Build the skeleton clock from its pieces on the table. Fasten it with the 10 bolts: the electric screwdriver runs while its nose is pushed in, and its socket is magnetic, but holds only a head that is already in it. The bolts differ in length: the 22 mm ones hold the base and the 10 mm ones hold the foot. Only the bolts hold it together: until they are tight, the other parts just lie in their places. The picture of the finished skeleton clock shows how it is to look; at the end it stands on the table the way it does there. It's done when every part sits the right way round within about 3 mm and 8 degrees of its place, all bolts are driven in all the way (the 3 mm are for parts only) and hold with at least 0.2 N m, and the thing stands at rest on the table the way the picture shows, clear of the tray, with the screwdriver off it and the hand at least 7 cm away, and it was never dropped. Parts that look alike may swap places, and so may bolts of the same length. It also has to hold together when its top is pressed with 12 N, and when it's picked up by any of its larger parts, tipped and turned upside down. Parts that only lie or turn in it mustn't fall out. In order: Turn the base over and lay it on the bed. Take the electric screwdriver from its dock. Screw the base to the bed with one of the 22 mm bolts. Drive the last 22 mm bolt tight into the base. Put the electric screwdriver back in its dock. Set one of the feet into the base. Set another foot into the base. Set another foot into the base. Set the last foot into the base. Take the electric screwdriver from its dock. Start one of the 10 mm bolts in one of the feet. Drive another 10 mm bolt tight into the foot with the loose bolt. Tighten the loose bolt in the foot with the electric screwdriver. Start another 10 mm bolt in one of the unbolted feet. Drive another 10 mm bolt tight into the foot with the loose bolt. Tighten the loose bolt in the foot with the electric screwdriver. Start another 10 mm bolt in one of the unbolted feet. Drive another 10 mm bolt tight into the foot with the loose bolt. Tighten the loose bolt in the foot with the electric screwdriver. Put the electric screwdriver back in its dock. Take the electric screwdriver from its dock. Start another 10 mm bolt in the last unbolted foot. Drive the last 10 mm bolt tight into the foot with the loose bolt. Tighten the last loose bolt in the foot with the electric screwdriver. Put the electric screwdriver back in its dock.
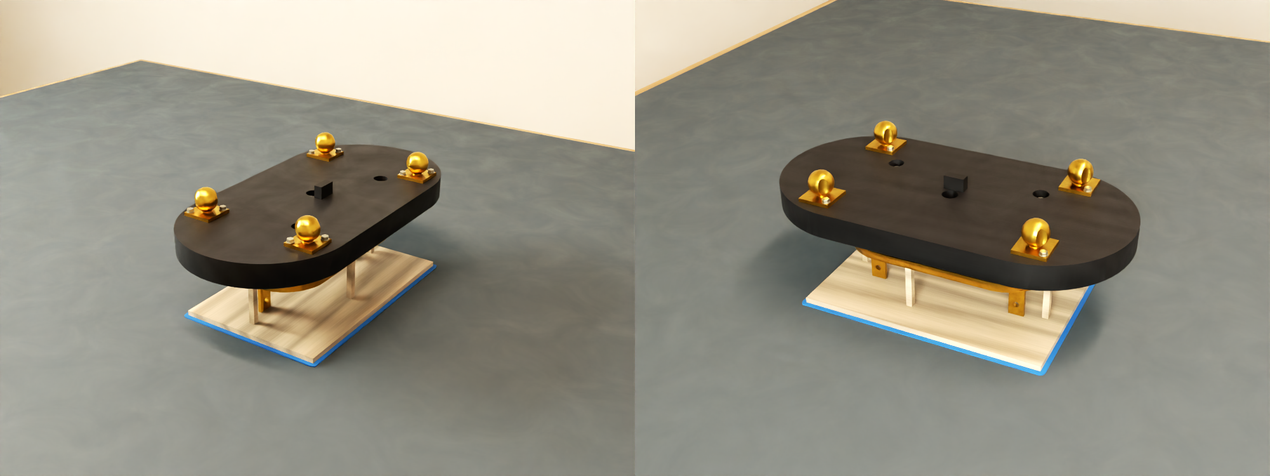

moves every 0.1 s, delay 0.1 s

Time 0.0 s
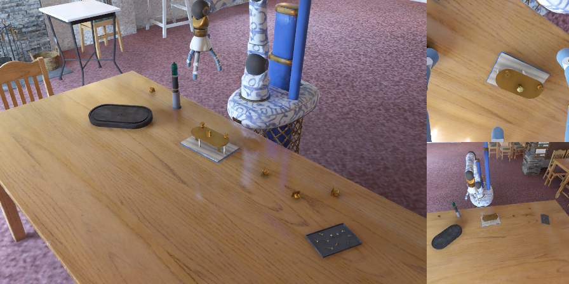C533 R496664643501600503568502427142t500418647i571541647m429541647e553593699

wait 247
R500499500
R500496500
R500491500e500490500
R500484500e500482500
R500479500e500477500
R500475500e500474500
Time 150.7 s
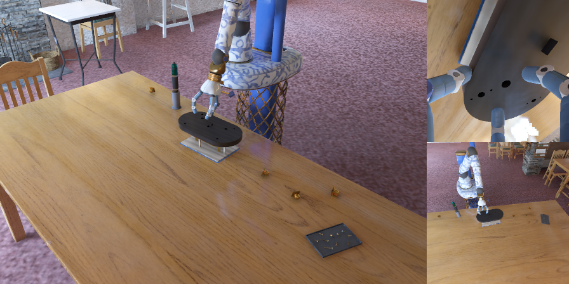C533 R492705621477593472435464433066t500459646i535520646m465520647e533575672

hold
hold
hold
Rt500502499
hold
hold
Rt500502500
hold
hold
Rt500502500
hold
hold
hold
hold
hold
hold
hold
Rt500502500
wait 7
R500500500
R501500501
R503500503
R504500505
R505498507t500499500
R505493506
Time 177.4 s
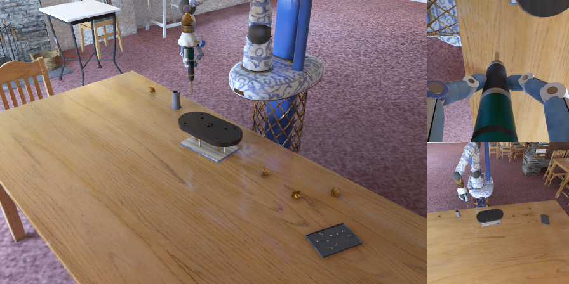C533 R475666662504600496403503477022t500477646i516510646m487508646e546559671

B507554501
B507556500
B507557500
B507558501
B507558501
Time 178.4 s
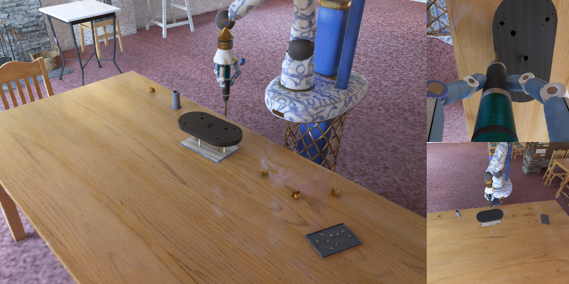C533 R513666610504600496403503477022t500477646i516510646m487508646e584559620

B506552500
R500499500t500531481 B506550500
B506547500
B505545501
B505541501
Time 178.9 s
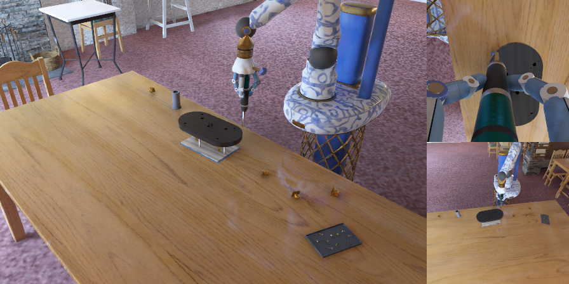C533 R530667587504600496403503477022t500477646i516510646m487508646e602559597

B505537500
B504534500
B503530500
B503525500
B503521500
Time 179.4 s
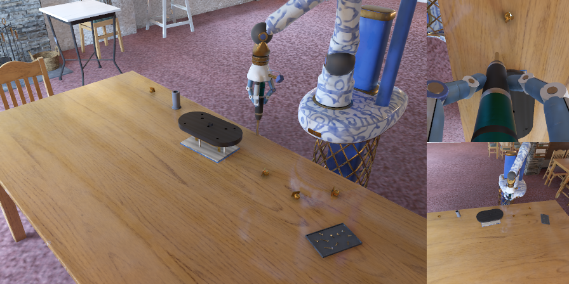C533 R542666572504600496403503477022t500477646i516510646m487508646e614559581

B502516500
Ri467475469 B501511500
B501507500
hold
Rm533481472
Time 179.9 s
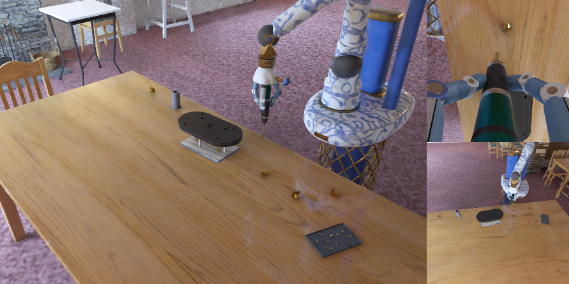C533 R546666566504600496403503477022t500477646i516510646m488508646e619559574

hold
hold
hold
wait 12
Rm532480472
hold
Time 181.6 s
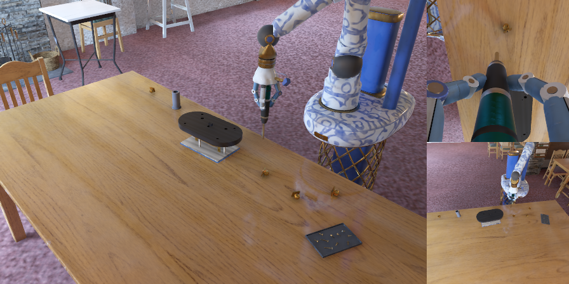C533 R546667567504600496403503477022t500477646i516510646m488508646e619559574

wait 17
Rm532481473
hold
hold
hold
hold
R501497498500499500500
R503496495500497500500
R506498487500493500500
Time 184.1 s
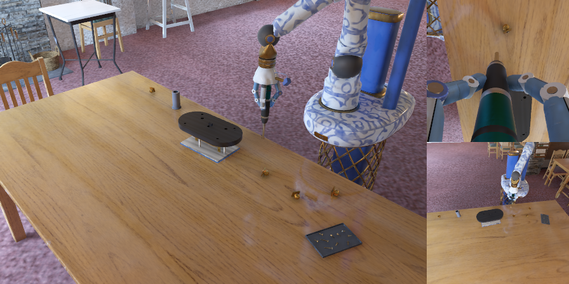C533 R546666566504600496403503475022t500477646i516510646m487508646e619559575

R510500478500487500500
R514502468500481500500
R517505461500478500500
R519508459500476501500
R519509458499474501500
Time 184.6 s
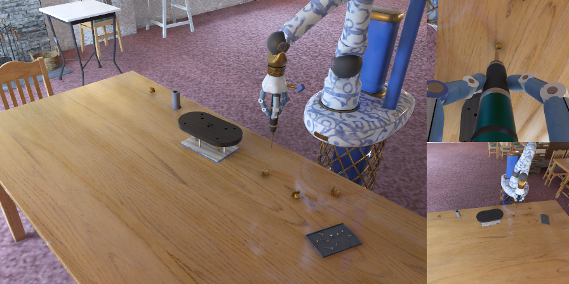C533 R554668548504600498416503446022t500477646i516510646m487508646e622559573

R519509458499474500500
R518509457500475500500e505509478
R519509457500474500500
R519509458499474500500
R518508458499475500500
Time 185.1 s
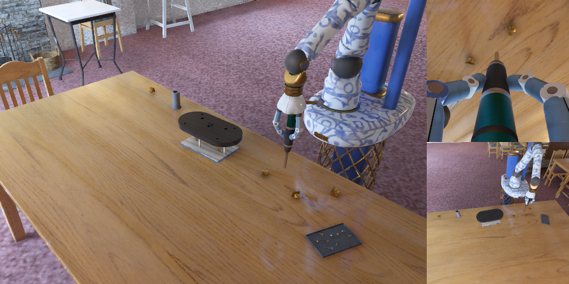C533 R567674522504600501452503412022t500477646i516510646m487508646e625563564

R519508456500475499500
R519509454500474499500
R519509455499474500500
R519509456499474500500e504516477
R518509457499475500500t500532480
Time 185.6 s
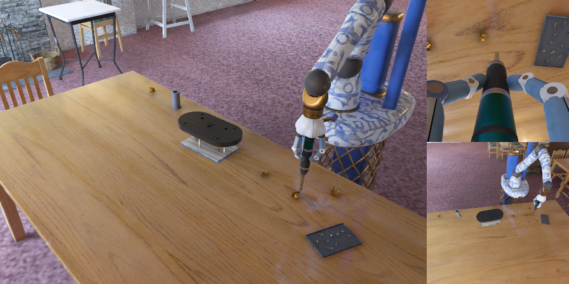C533 R580680497504600504500504400022t500477646i516510646m487508646e626570552

R518510456499475499500m532481474
R519510456499474499500
R519510457499474500500
R519510458500474500500
R519510459500475499500
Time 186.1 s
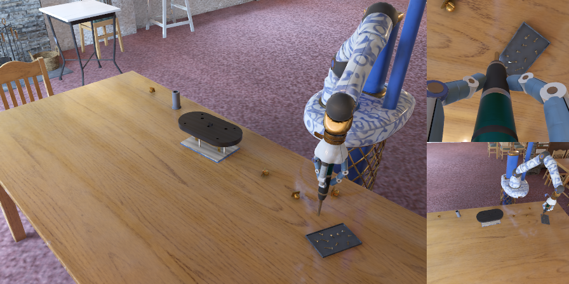C533 R594686474502600506548504412022t500477646i516510646m488508646e626581539

R518510460499476499500m531481474e501527479
R515510466499480499500
R512509473499484500500
R506507483499490500500
R503504492499495500500
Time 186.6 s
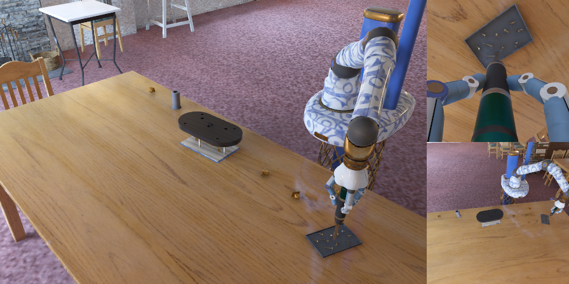C533 R604692457501600507577504437022t500477646i516510646m488508646e626595528

R501501497499498500500
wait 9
Rm531482475
hold
hold
hold
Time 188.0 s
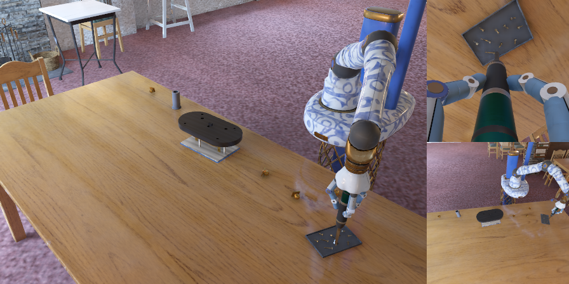C533 R604693456501600506579503439022t500477646i516510646m488508646e626597527

hold
hold
hold
hold
hold
Rm530481475
Ri466474468
hold
Rm530482475
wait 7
Rm530482476
hold
R500499500
R498501500
R497504499
R496506498
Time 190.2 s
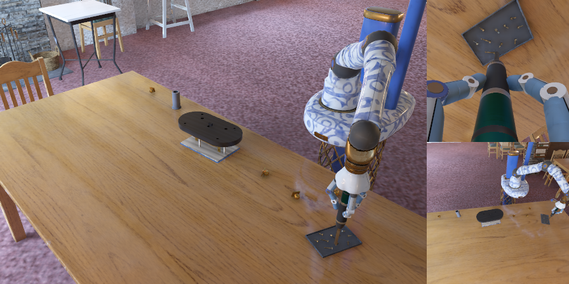C533 R604693456501600506579503439022t500477646i516510646m488508646e625598527

R496506499
R497505500
R499503500
R499502500
R499501500
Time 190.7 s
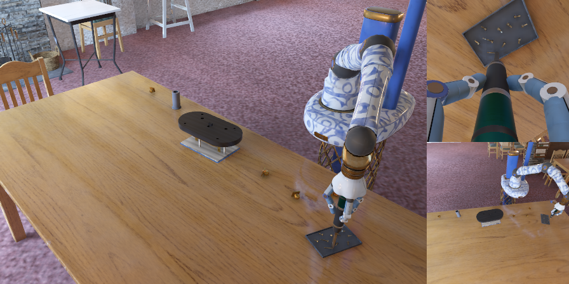C533 R602697455501600507579503439022t500477646i516510646m488508646e624600525

R500501501
R500501501i467474468
hold
hold
R500501500
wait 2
R500501500500499500500
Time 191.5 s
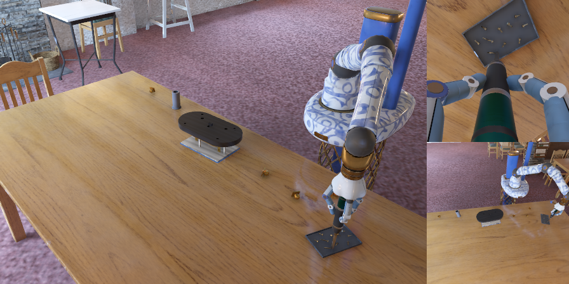C533 R602697455501600506579503439022t500477646i516510646m488508646e624601525

R500500500500495500500m529482477
R499500500500490500500
R499500499499481500500
R498499498499472500500i467474469
R498500498500467500500t501532480i467474468
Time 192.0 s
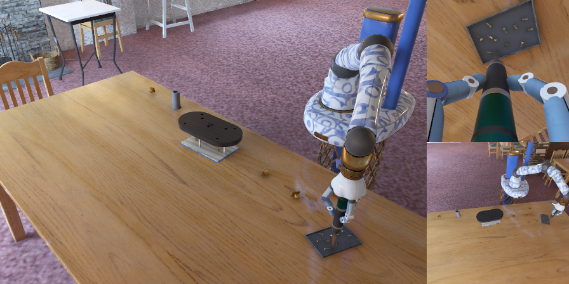C533 R602697456499600506591503458022t500477646i516510646m488508646e623600526

R498500497500467500500t501532480
R498500498500474500500t501532480
R498500499500483500500t501532480
R500500500500491500500t501532480
R500500500t501532480
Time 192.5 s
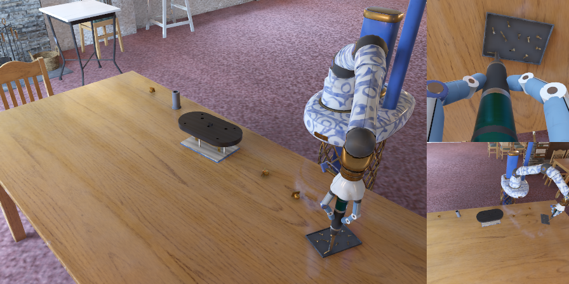C533 R601697458497600505600503504022t500477646i516510646m488508646e619601526

Rt501532480
Rt501532480m529483477
Rt501532480
Rt501532480
Rt501532480
Rt501532480i467474469
Rt501532480
Rt501532480
Rt501532480
Rt501532480
Rt501532480
Rt501532480
Rt501532480m528483478
Rt501532480
Rt501532480
Rt501532480i467473468
Rt501532480
Rt501532480
Rt501532480i468474469
Rt501532480
Rt501532480i467474469
Rt501532480i467473468
Rt501532480
Rt501532480
Rt501532480i468474469
Rt501532480
Rt501532480
R500500499499499500500t501532480i467473468
R500500497499498500500t501532480
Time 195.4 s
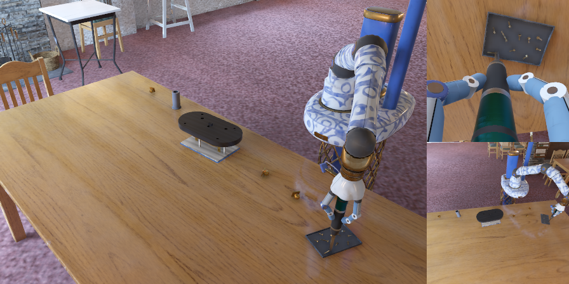C533 R601697458497600505600503505022t500477646i516510646m488508646e619600526

R499500496500497500500t501532480i467474469
R498499496500497500500t501532480
R497499497t501532480m528483479
R497500497t501532480i467473468
R497500497t501532480
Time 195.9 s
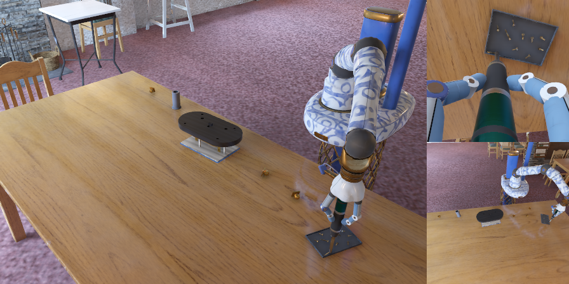C533 R601697456497600505600503510022t500477646i516510646m488508646e618602525

R497500498t501532480i468473469
R498500498t501532480
R499500499t501532480
Rm527482479
Rt501532480
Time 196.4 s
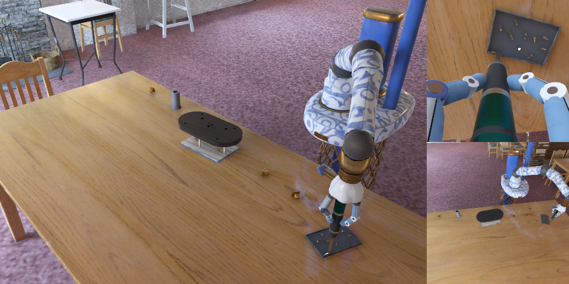C533 R600697455497600505600502510022t500477646i516510646m488508646e617604525

Rt501532480
Rt501532480
Rt501532480
Rt501532480
Rt501532480
Rt501532480
Rt501532480
Rt501532480
Rt501532480
Rt501532480
Rt501532480
Rt501532480
Rt501532480
Rt501532480
Rt501532480
Rt501532480m526482480
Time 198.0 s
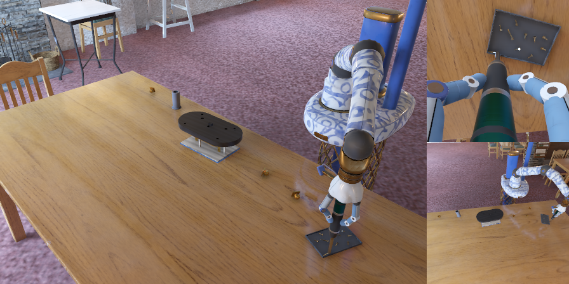C533 R599697455497600505600502510022t500477646i516510646m488508646e617604525

Rt501532480
Rt501532480
Rt501532480
Rt501532480
Rt501532480
Rt501532480
Rt501532480
Rt501532480
Rt501532480
Rt501532480
Rt501532480m526483480
Rt501532480
Rt501532480
Rt501532480
Rt501532480
Rt501532479
Rt501532479e492499502
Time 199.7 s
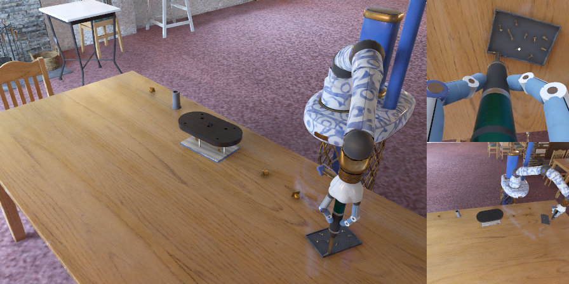C533 R599697455497600505600502510022t500477646i516510646m488508646e617604525

Rt501532480e484498504
Rt501532480e481498504
Rt501532480e481500504
Rt501532480e481501505
R500499500t501532480e485500504
